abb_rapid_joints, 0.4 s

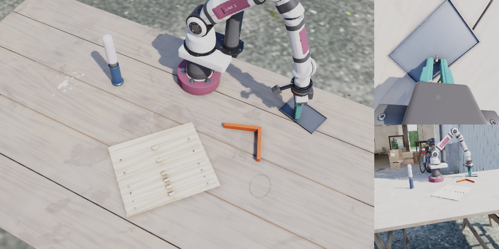R joints -88 40 115 9 20 -45, -1 396 18, -6 14 -99, 91 42 0, 12. Camera 862 392 1091, -49 -25 -83, -46 89 0
MoveAbsJ [-87.6,40.2,115.1,8.8,20.0,-45.2], vmax, fine, tool0;
g_MoveTo 12.3;

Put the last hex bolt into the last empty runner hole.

MoveAbsJ [-87.6,40.7,115.0,8.9,19.6,-44.5], vmax, fine, tool0;
g_MoveTo 0.3;
